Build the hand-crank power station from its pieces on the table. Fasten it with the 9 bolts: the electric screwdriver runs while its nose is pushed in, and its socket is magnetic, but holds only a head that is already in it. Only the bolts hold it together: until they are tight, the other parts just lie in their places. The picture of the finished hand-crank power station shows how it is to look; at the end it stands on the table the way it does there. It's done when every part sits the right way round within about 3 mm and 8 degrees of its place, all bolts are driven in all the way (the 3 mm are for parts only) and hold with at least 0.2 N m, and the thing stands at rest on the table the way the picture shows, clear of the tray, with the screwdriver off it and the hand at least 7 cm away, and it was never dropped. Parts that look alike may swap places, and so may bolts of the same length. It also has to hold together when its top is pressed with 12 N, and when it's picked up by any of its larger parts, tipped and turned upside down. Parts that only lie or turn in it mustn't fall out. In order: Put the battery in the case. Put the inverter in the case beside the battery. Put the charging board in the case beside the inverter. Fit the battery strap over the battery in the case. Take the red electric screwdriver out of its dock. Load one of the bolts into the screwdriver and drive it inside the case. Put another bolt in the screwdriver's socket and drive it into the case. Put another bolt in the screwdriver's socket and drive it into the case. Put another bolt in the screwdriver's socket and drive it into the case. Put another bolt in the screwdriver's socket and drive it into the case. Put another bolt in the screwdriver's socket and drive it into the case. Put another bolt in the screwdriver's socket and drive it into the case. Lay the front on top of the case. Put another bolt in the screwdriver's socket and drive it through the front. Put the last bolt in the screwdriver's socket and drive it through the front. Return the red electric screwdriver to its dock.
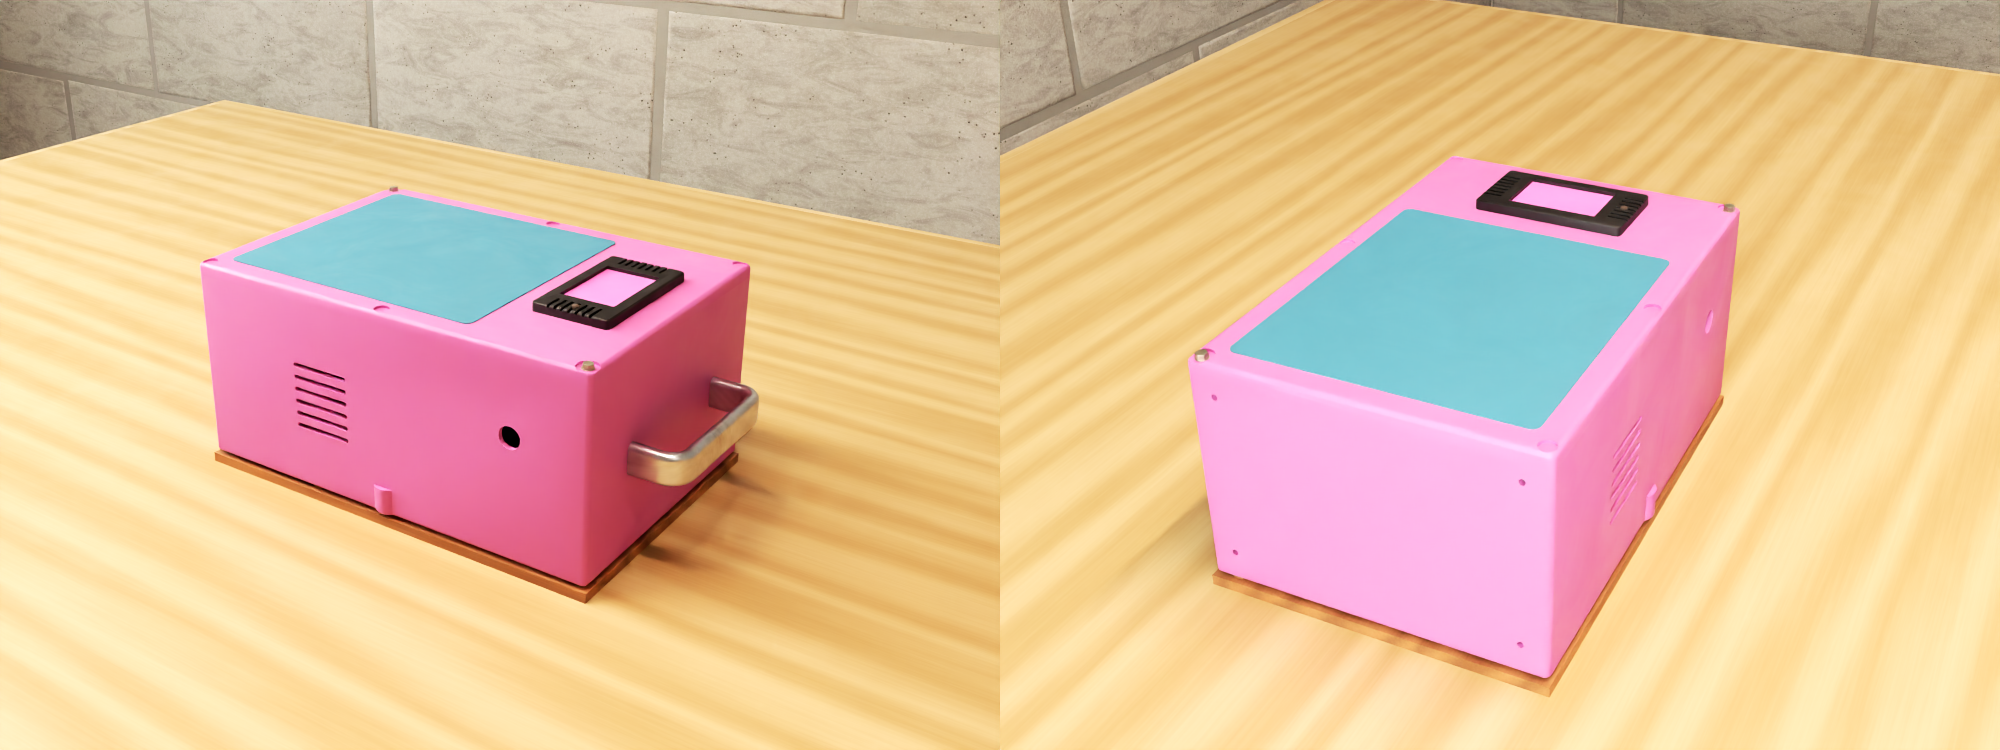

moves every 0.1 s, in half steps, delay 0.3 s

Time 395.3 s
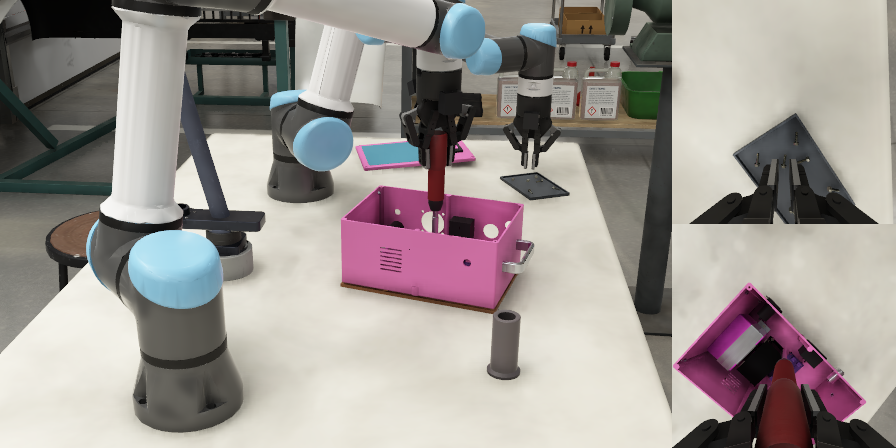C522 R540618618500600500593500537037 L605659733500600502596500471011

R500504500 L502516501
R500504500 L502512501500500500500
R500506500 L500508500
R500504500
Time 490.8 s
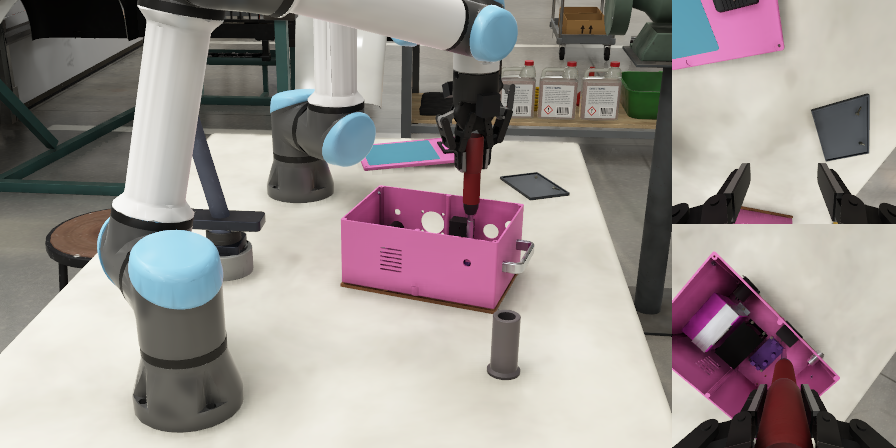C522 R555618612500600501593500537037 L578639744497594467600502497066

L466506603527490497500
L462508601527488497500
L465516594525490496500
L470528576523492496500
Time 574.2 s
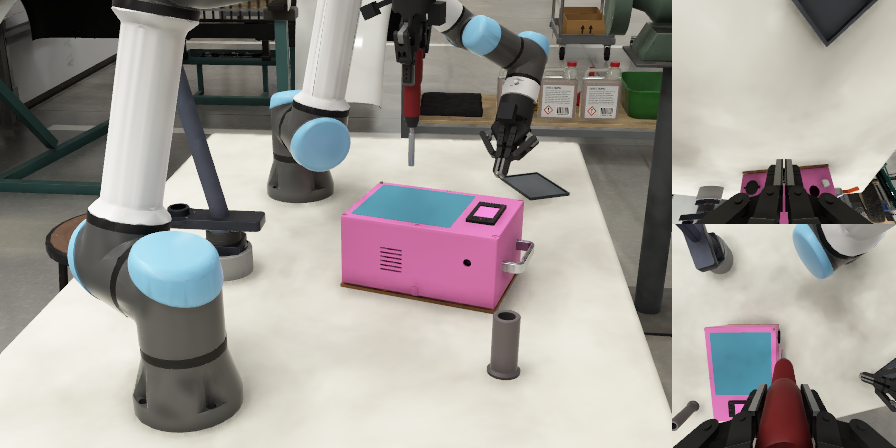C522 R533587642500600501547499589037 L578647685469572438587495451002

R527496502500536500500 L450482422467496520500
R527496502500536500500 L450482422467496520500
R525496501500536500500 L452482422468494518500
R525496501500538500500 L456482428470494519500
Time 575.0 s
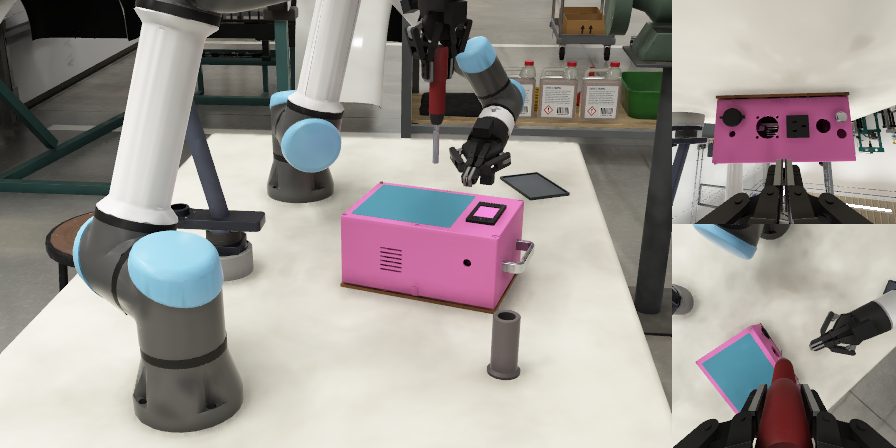C522 R544586643500600501587500549037 L558639651461527412591499460002

R523498502500536500500
R523498502500534500500 L500500500497500501500
R522502499500530500500
R517512500500522500500
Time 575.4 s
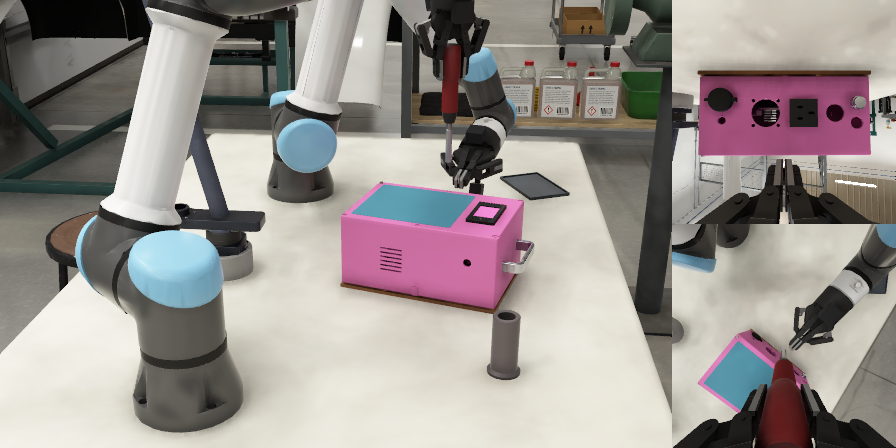C522 R550585643501600501597499523037 L555638646462518409592500461002

R510516502500514500500
hold
hold
hold
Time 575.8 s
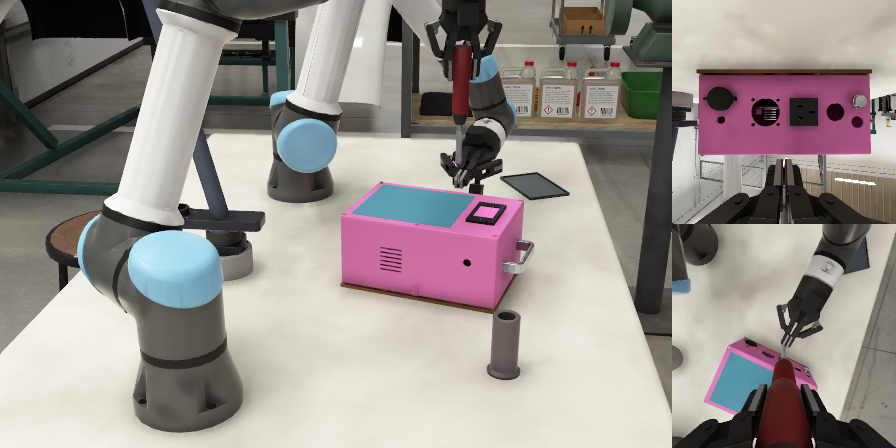C522 R554587643500600501600500503037 L555638646462517409592500461002

hold
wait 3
R500502500
R500510500
R497516501
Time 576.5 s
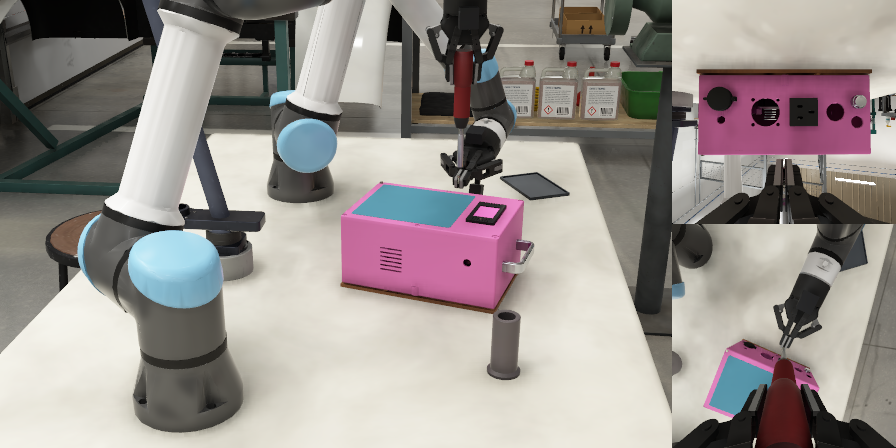C522 R554588643501600501600499502037 L555638646462517409592500461002

R497516501
R500514500500490500500
R500508500500454500500
R498504499502422501500
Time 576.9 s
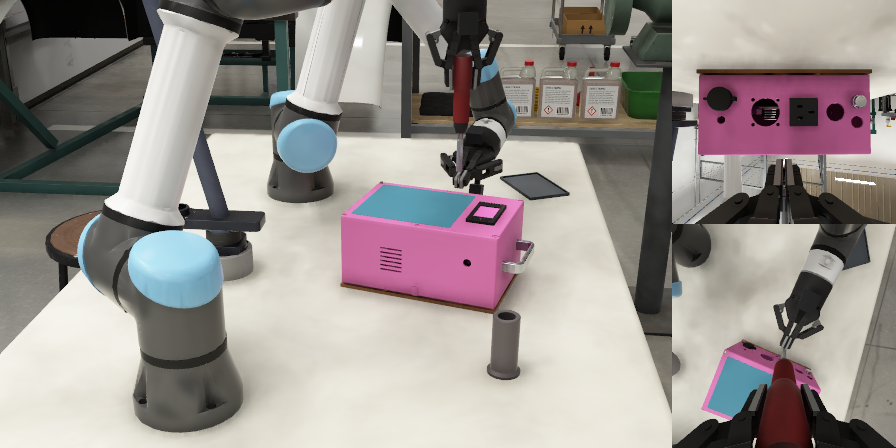C522 R554591643500600501600500502037 L555638646462517409592500461002

R498500499502410501500
R500498500500412500500
R500498500500408500500
R500498500500408500500
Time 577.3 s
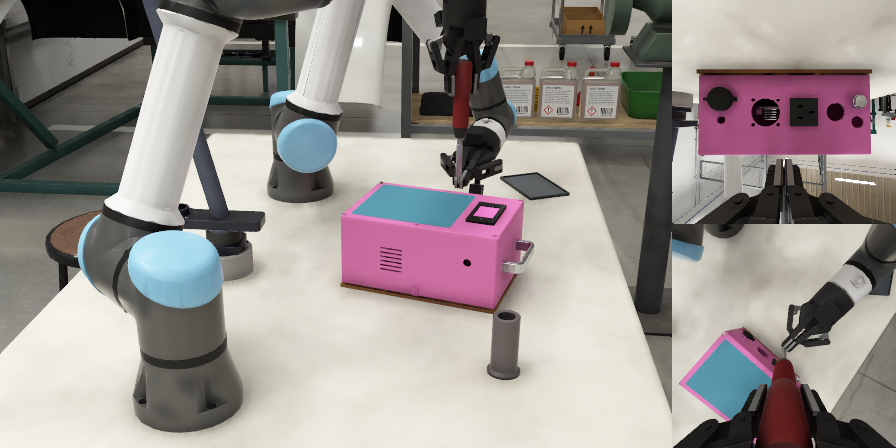C522 R553593643500600501587499549037 L555638646462517409592500461002

R500500500500410500500
R500498500500410500500
R500498500500424500500
R500498500500486500500
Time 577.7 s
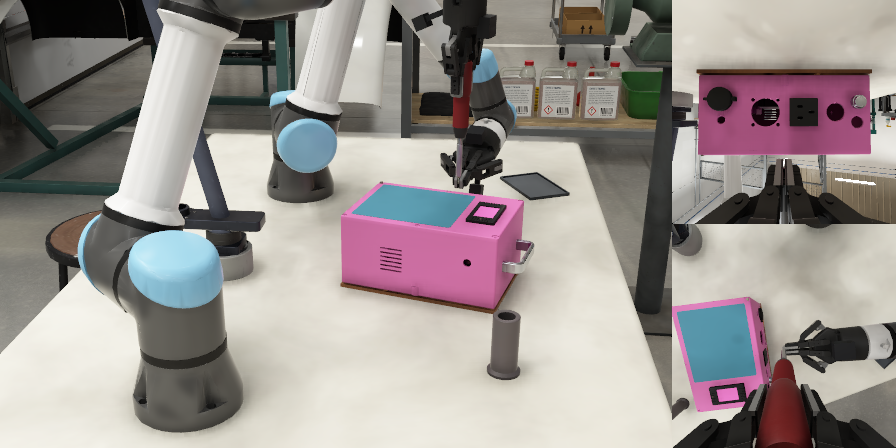C522 R553593643500600501535499594037 L555638646462517409592500461002

R500500500500554500500
R500500500500586500500
R500498500500592500500
R500498500500590500500
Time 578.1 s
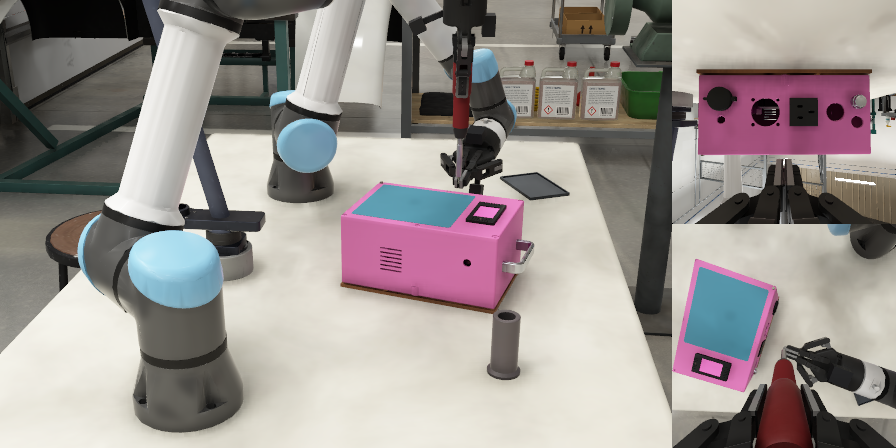C522 R553593643500600501523499597037 L555638646462517409592500461001

R500498500500592500500
R502498501500590500500
R502498501500590500500
R500498500500586500500
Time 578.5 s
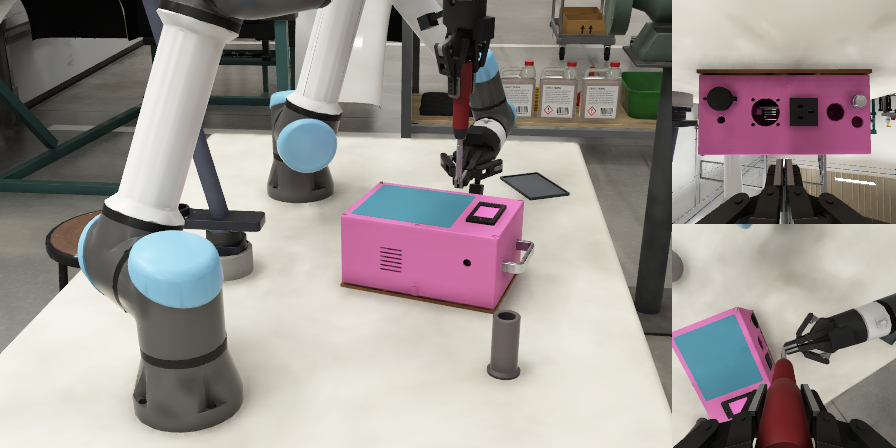C522 R553593643500600501581499559037 L555638646462517409592500461002

R500498500501550498500
R500498500500504500500
R500500500500478500500
R500500500500474500500
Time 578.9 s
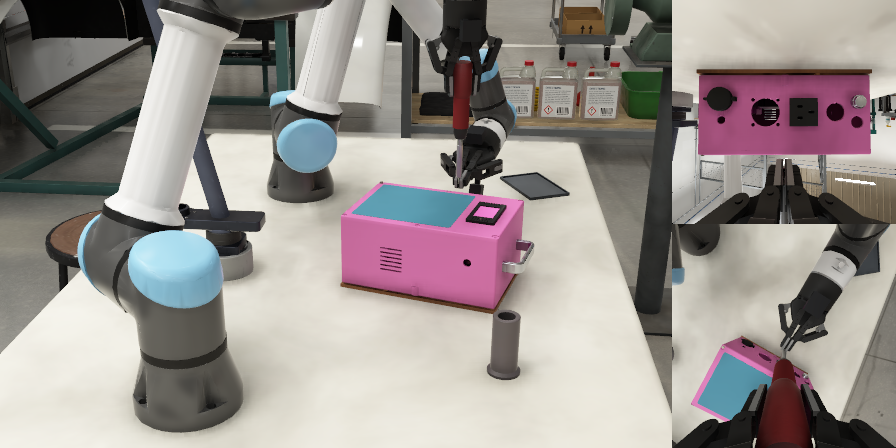C522 R554593643501600501600499507037 L555638646462517409592500461002

R500498500500482500500
L500498500
hold
hold
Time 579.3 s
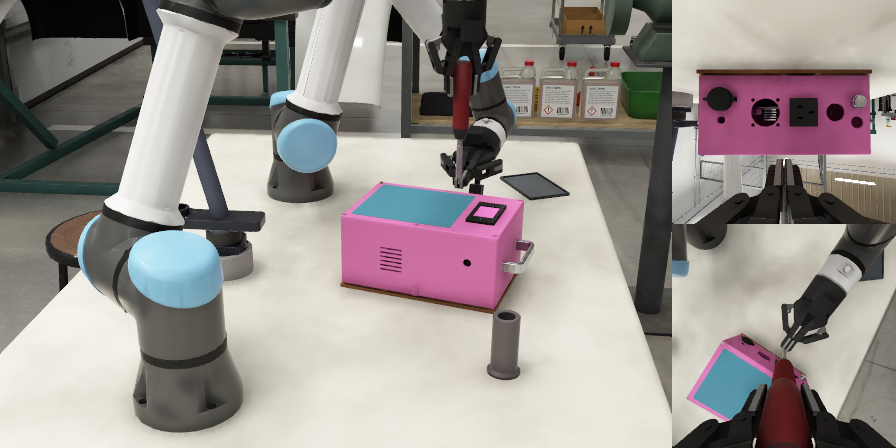C522 R554593643500600501598500522037 L555638646462517409592500461001

R500500500
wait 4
L500500500500500500503
hold
hold
R500482496 L506496513
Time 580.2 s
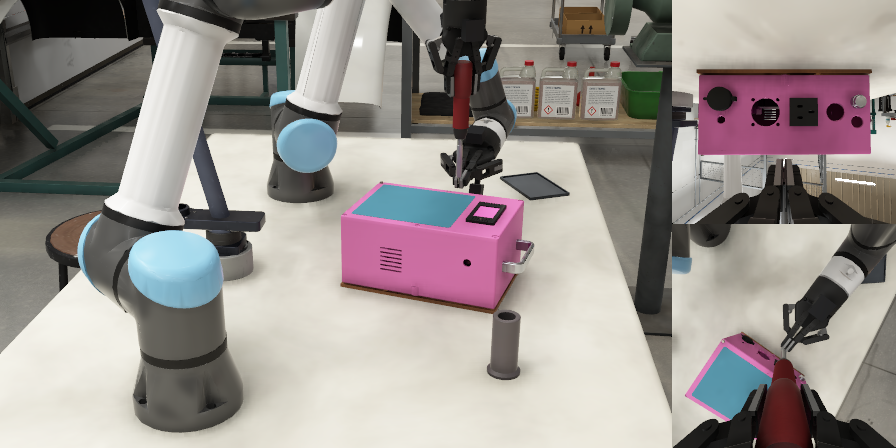C522 R554593643500600501597500522037 L555638646462517409592500461007

R500460489 L516492532503500499500
R503450463 L521484542513500494500
R507456430500498500500 L523476543522500491500
R509466407500496500500 L520470537530500488500
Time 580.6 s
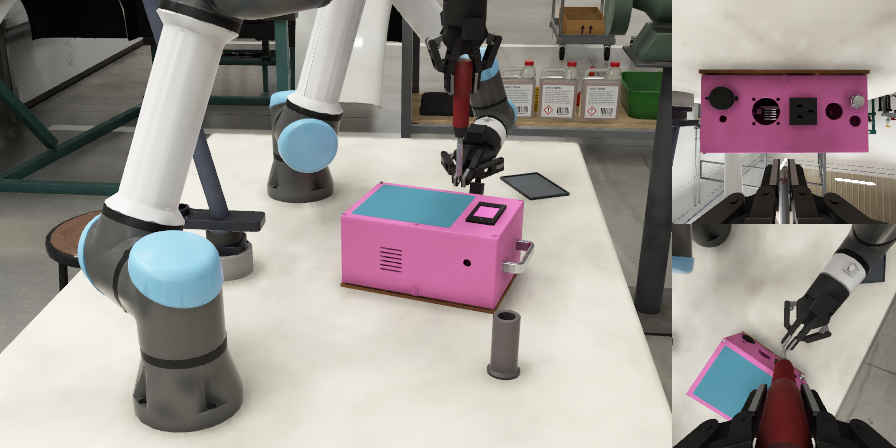C522 R554589642500600501597499522037 L556637649462518409592500461008

R510478399 L517470530533500487500
R509486395497498501500 L516472527533500485500
R509492397497496501500 L516474527533500487500
R509498395 L516470527533500487500
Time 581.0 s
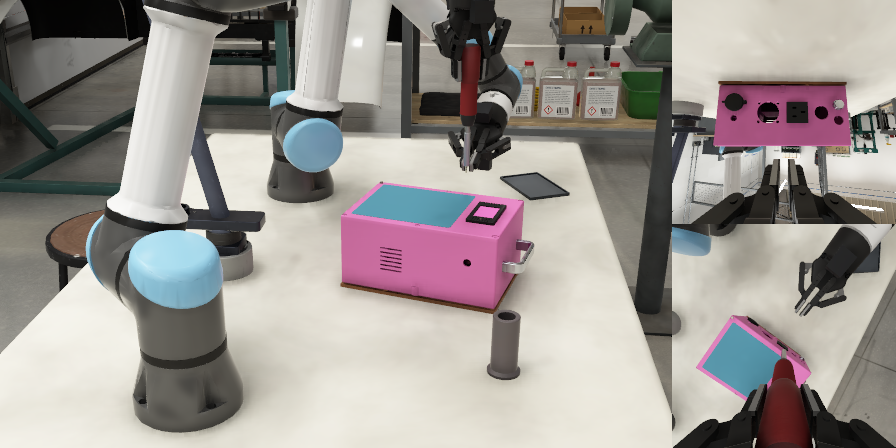C522 R556582624500600502597499524037 L561631658465539415592500462008

R509502395498498499500 L516470525533502485500
R510508397498496499500 L516472525533502485500
R509514401 L514472525533500487500
R509518407498498499500 L516470525533500487500
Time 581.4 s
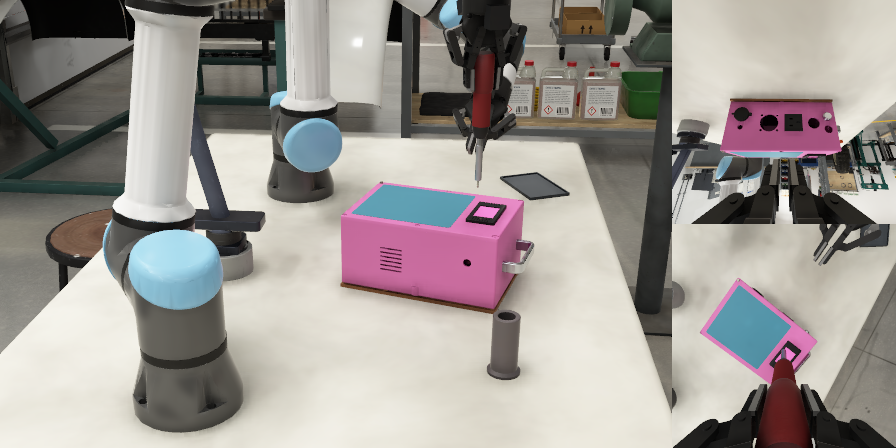C522 R558582600500600501597500526037 L564625664470562427592500461008

R509522418498498499500 L516470527533500485500
R506524443497498501500 L516472527533500487500
R502524465 L517470528535500487500
R499516485 L517470528533502485500
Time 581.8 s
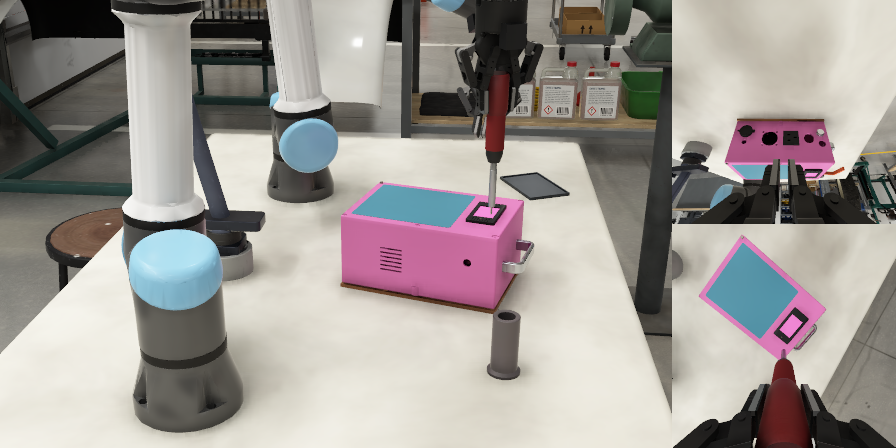C522 R560586580500600501596499528037 L568618670477580445592500461008

L516470527533502485500
L516470527533500487500
L516470527533500487500
L516472527533500487500
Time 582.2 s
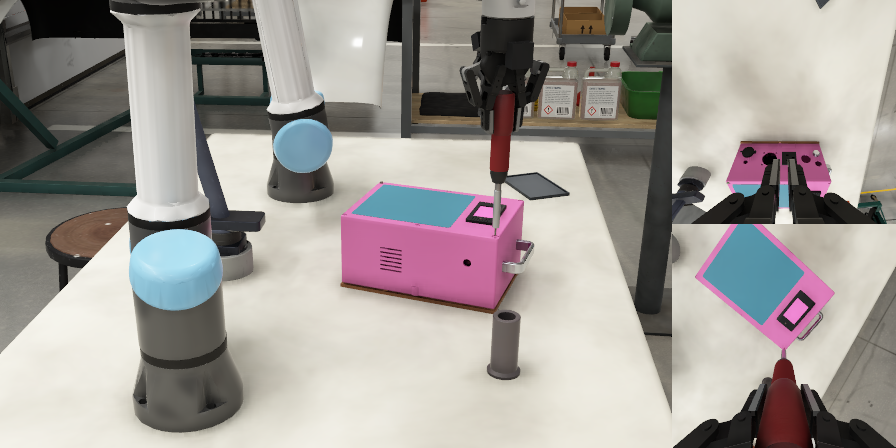C522 R560590575500600500596500529037 L571612676486593467592500461008

L516472527533500487500
L513476522528500489500
L510482514520500492500
L505490508512500496500
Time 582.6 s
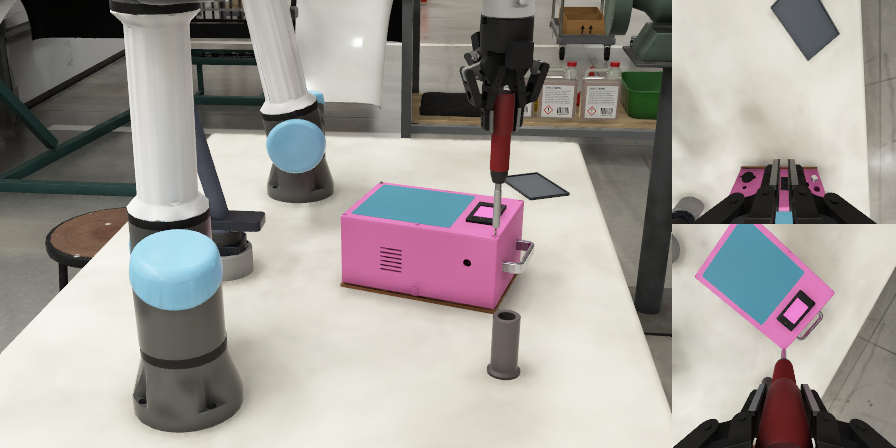C522 R560590575500600500596500529037 L575605682496599490592500461008

hold
hold
L500500500
hold
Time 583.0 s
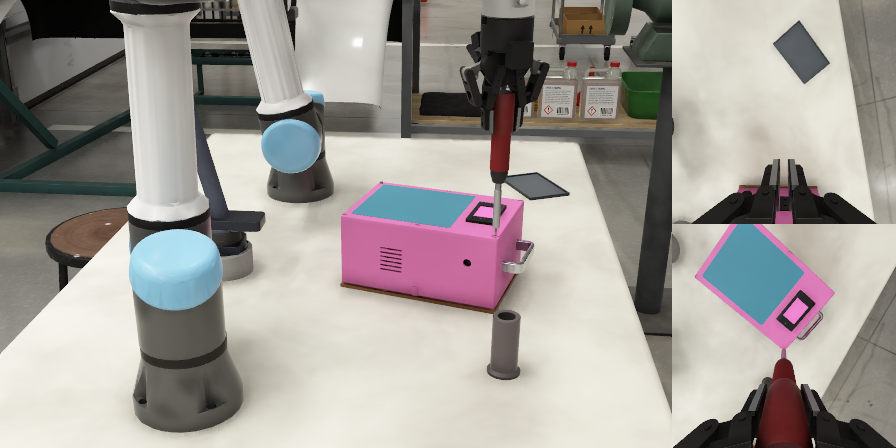C522 R560590575500600500596500529037 L576603684500600500592500462008

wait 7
R501500503
R500502504
R501504503
R500504500
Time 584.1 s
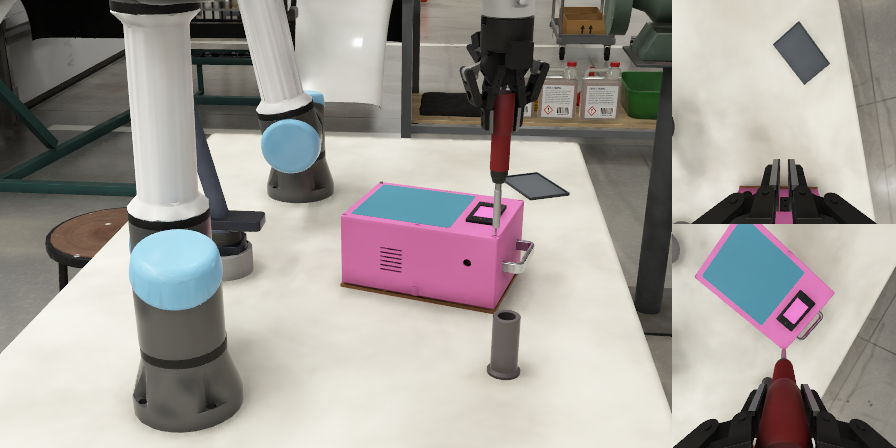C522 R560590575500600500596500529037 L576603684500600500592500462008

R500504500
R500504500
R500504500
R500502500
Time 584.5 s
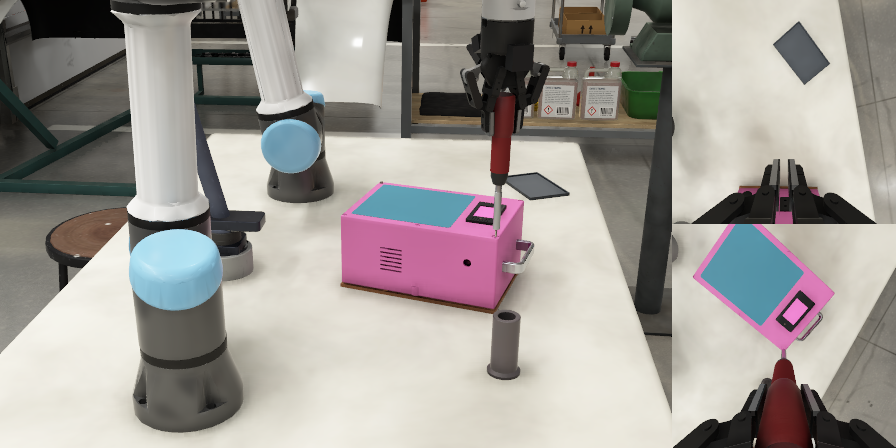C522 R560591576500600500596500529037 L576603684500600500592500462008

R500500500
hold
hold
hold
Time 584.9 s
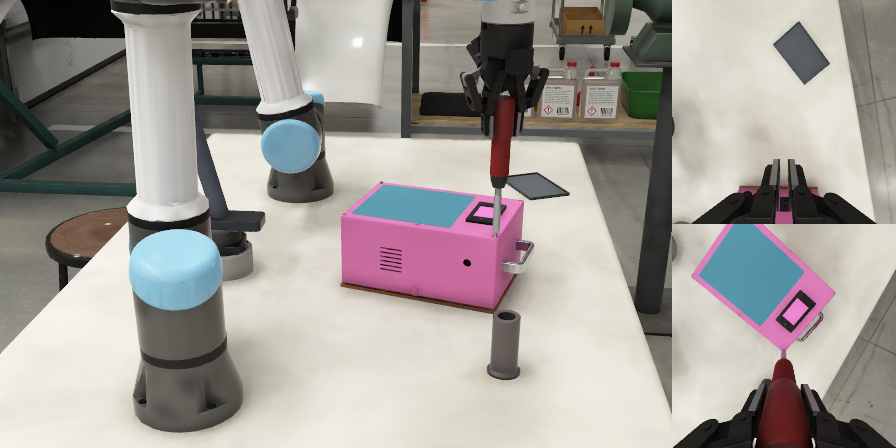C522 R560593576500600500596500529037 L576603684500600500592500462008

R500500500
R500504500
R500508500
R500510500
R500508500
R500510500
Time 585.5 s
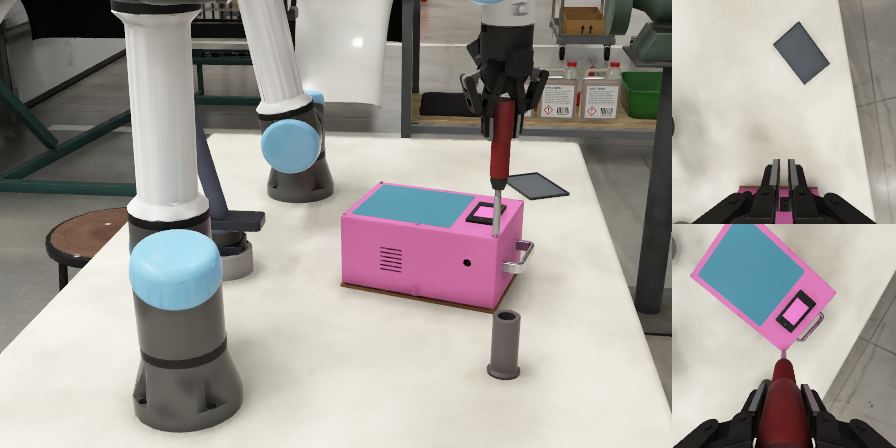C522 R560594576500600500596500529037 L576603684500600500592500462008

hold
hold
hold
hold
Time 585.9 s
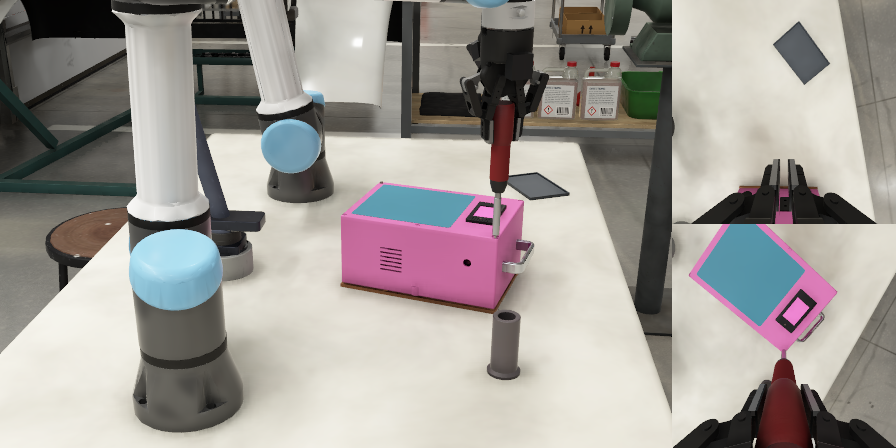C522 R560594576500600500596500529037 L576603684500600500592500462008

R500508500
hold
hold
hold
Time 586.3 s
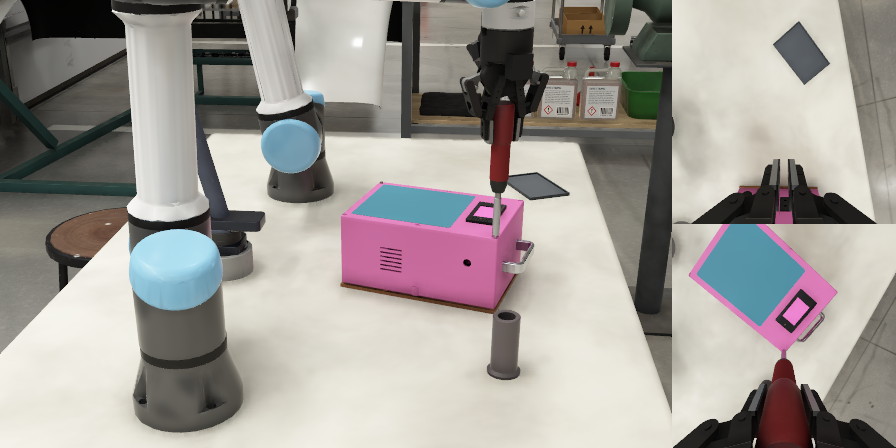C522 R560594576500600500596500529037 L576603684500600500592500462008

hold
hold
hold
hold
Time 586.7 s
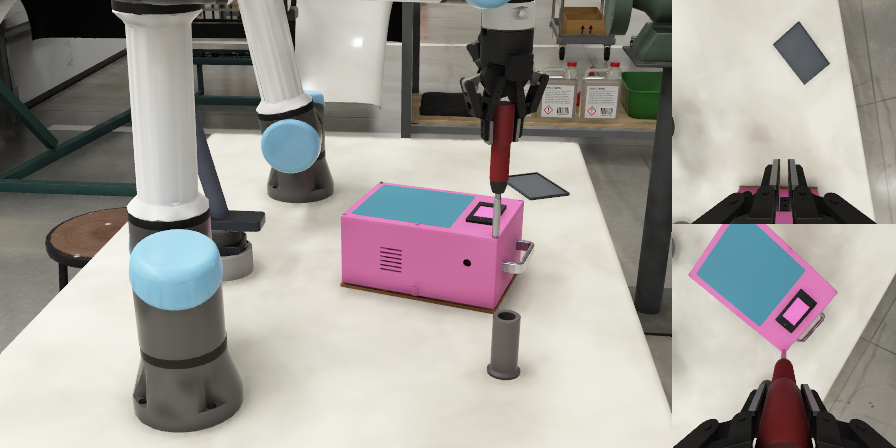C522 R560595576500600500596500529037 L576603684500600500592500462008

R500508500
hold
hold
hold
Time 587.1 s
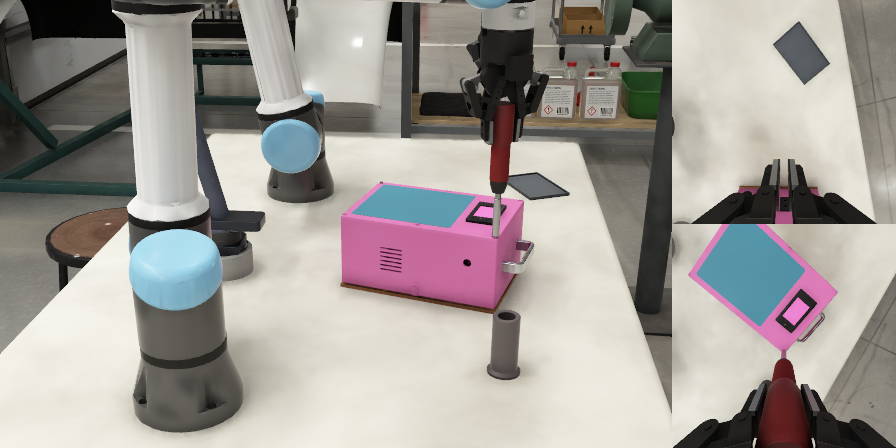C522 R560595576500600500596500529037 L576603684500600500592500462008

hold
hold
R500508500
hold
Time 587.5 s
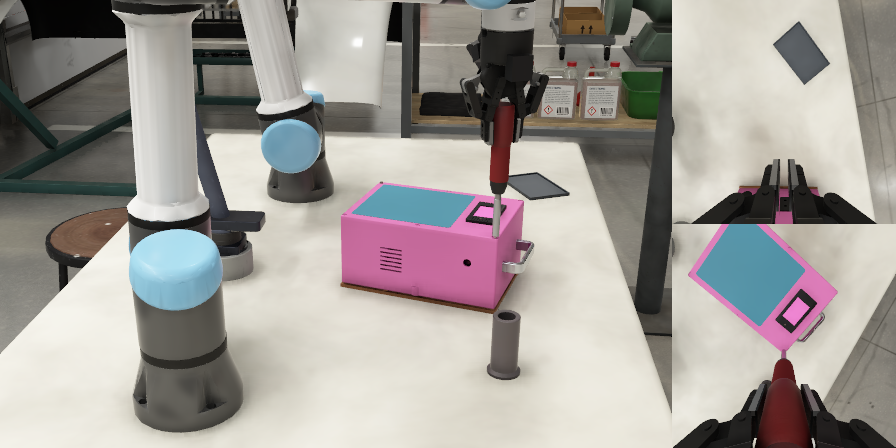C522 R560595576500600500596500529037 L576603684500600500592500462008

hold
hold
hold
hold
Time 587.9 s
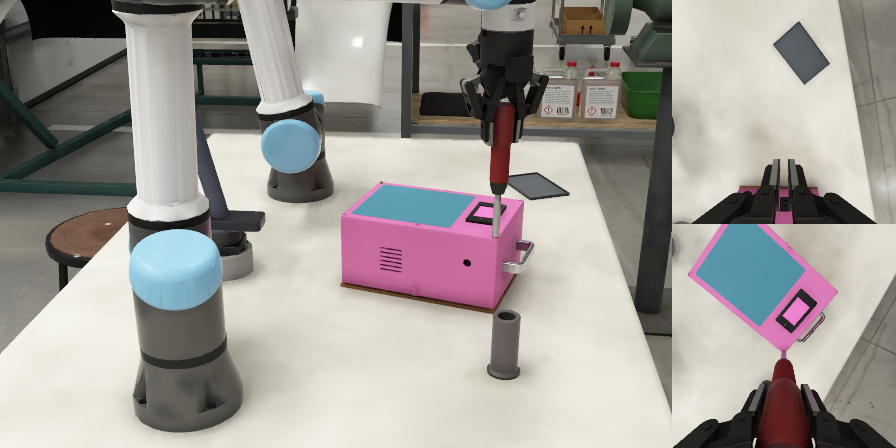C522 R560595576500600500596500529037 L576603684500600500592500462008

hold
R500508500
hold
hold
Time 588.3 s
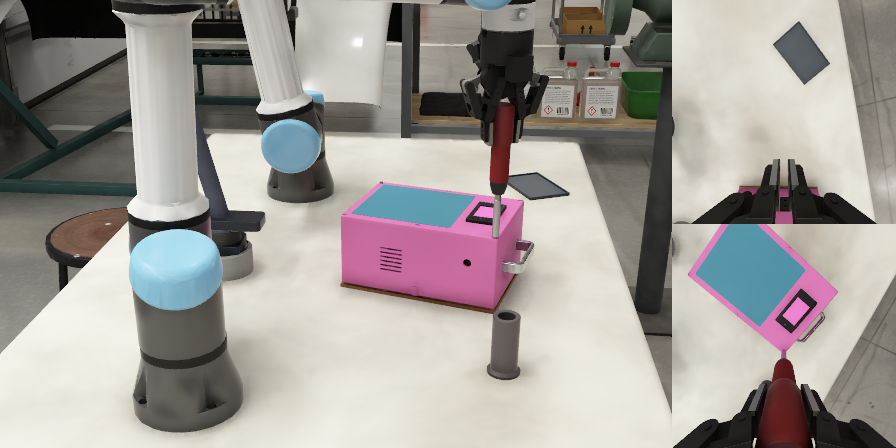C522 R560595576500600500596500529037 L576603684500600500592500462008

hold
hold
hold
R500508500
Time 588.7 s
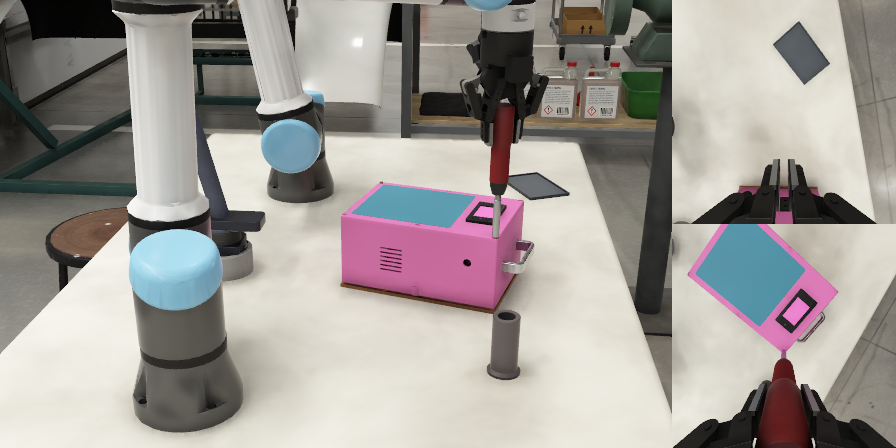C522 R560595576500600500596500529037 L576603684500600500592500462008

hold
hold
hold
hold
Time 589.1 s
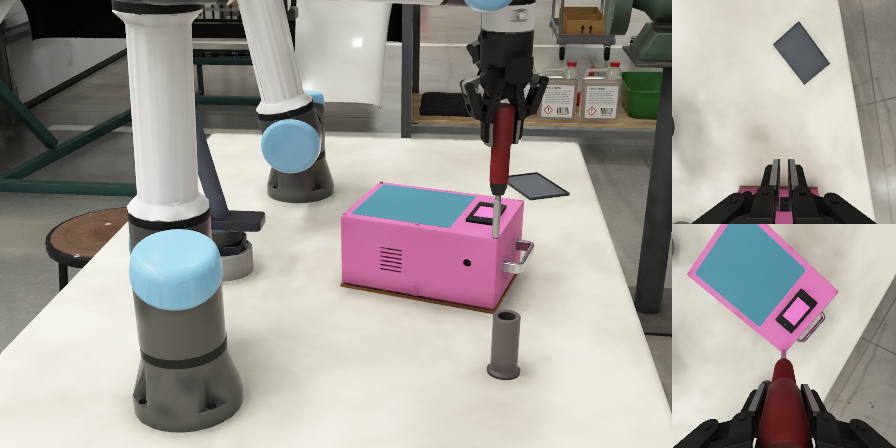C522 R560595576500600500596500529037 L576603684500600500592500462008

R500508500
hold
hold
hold
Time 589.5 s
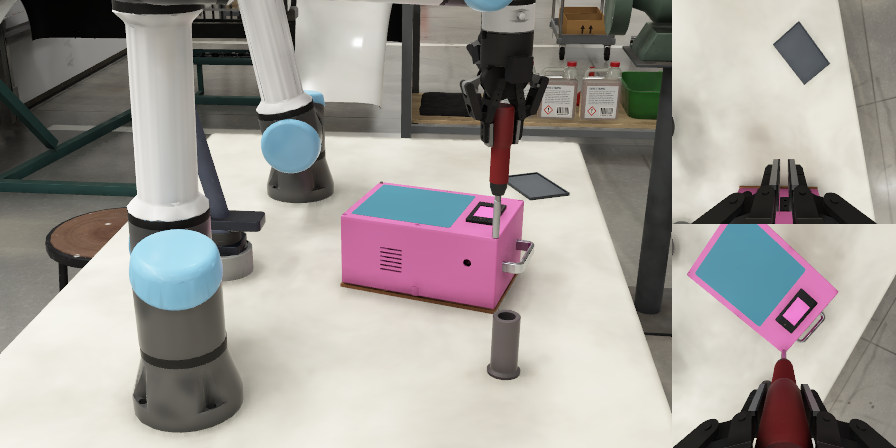C522 R560595576500600500596500529037 L576603684500600500592500462008

hold
hold
hold
hold
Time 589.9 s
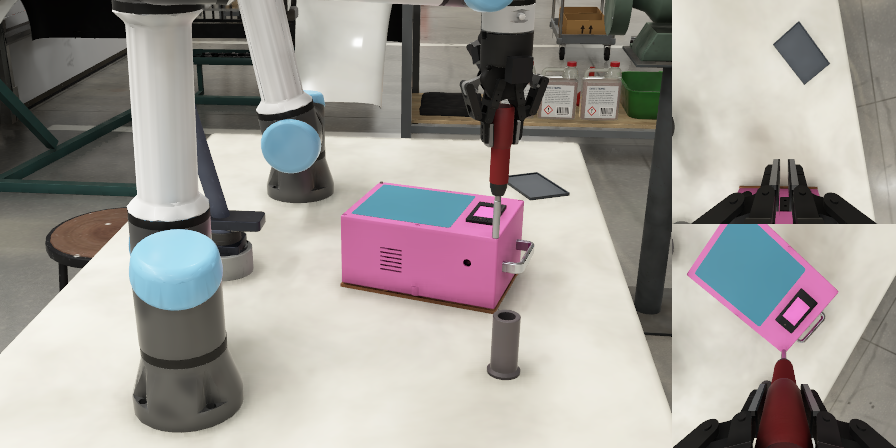C522 R560596576500600500596500529037 L576603684500600500592500462008

hold
hold
hold
hold
